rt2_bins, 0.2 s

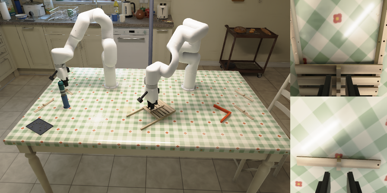R 159 -678 75, 0 0 -100, -60 -80 0, 24. L 435 16 84, 0 0 -100, -76 -65 0, 20. Camera 1507 12 891, -82 -3 -57, -4 100 1

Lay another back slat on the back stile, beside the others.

0 128 128 128 128 128 128 186 128 128 131 128 128 128 198
